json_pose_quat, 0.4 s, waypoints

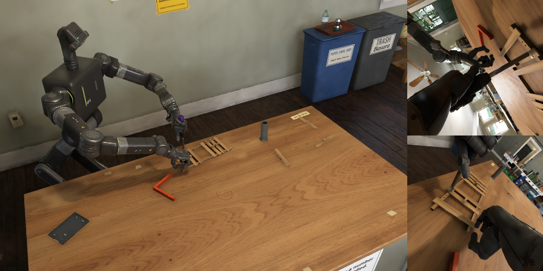R 594 -137 801, 0 0 -100, 66 75 0, 4, tips 18 34 106, 18 60 108, 7 44 74, -10 40 66, -21 39 59. L 610 0 928, 95 -16 -27, 18 98 6, 0, tips 64 -96 79, 21 -30 75, 5 -27 64, -11 -26 61, -29 -45 74. Base. Camera 1118 -1407 2001, -24 77 -59, 96 27 -5
{"right": {"position": [0.594, -0.137, 0.801], "rotation": [0.002, -0.353, -0.936, 0.000], "gripper": 0.004, "thumb": [0.018, 0.034, 0.106], "index": [0.018, 0.060, 0.108], "middle": [0.007, 0.044, 0.074], "ring": [-0.010, 0.040, 0.066], "little": [-0.021, 0.039, 0.059]}, "left": {"position": [0.610, 0.000, 0.928], "rotation": [0.603, 0.092, 0.792, -0.031], "gripper": 0.000, "thumb": [0.064, -0.096, 0.079], "index": [0.021, -0.030, 0.075], "middle": [0.005, -0.027, 0.064], "ring": [-0.011, -0.026, 0.061], "little": [-0.029, -0.045, 0.074]}, "base": [0.000, 0.000, 0.000]}

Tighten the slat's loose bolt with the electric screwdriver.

{"right": {"position": [0.594, -0.136, 0.800], "rotation": [0.001, -0.351, -0.936, -0.002]}, "left": {"position": [0.608, 0.002, 0.929], "rotation": [0.602, 0.092, 0.792, -0.031], "thumb": [0.064, -0.096, 0.080], "index": [0.021, -0.030, 0.072], "middle": [0.005, -0.029, 0.062], "ring": [-0.011, -0.027, 0.058]}}
